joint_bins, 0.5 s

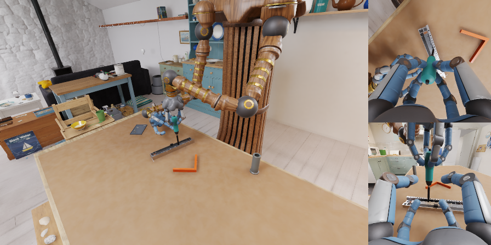R joints 47 6 -21 77 90 -111 37, 538 -197 138, 9 100 1, 70 -6 -71, 86, tips 0 -53 179, 53 0 179, 0 53 179, -53 0 179. L joints 14 42 -68 102 49 -110 -8, 546 -98 207, -8 -9 -99, -19 98 -7, 28, tips 0 23 177, 24 0 178, 1 -25 179, -25 -1 176. Torso joints 454. Base. Camera 1161 658 737, -59 -65 -49, -71 70 -7

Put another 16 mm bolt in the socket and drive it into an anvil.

130 131 131 125 128 123 128 117 128 127 128 128 128 128 128 128 128 126 128 128 128 128 128 128 128 128 128 18 128 128 128 128 127 128 128 128 128 128 128 128 128 128 128 128
